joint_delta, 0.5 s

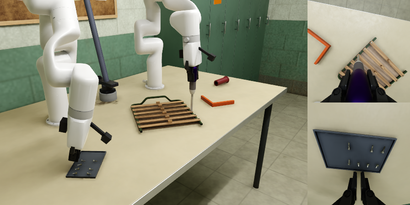R joints 13 14 -28 133 -8 44 -55, 444 -474 53, -21 -16 -97, 71 -71 -4, 8. L joints 27 0 -1 123 -3 52 38, 493 125 200, 10 0 -100, 17 -99 1, 36. Camera 1127 -812 512, -64 68 -37, 73 68 -2

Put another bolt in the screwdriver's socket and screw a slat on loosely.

R502511503506497483504501 L488584494383534599461464
